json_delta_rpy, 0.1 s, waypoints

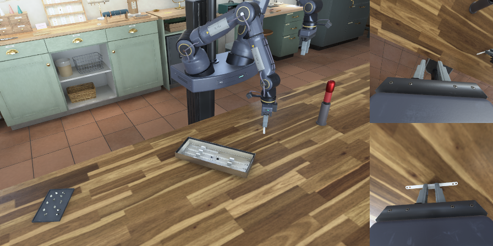R 467 -20 15, 0 0 -100, -71 71 0, 17. L 343 342 272, 0 0 -100, 34 -94 0, 30. Base. Camera 1269 -883 742, -75 39 -53, 49 87 -6

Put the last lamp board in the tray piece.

{"right": {"position": {"x": -4.9, "y": -8.7, "z": 50.0}, "rotation": {"roll": -0.1, "pitch": -0.2, "yaw": 0.0}, "grip": 0.13}, "left": {"position": {"x": 0.1, "y": -0.8, "z": 0.1}, "rotation": {"roll": -0.2, "pitch": -0.1, "yaw": 0.0}, "grip": 0.29}, "base": {"forward": 0.0, "left": 0.3, "turn_left": 0.0}}
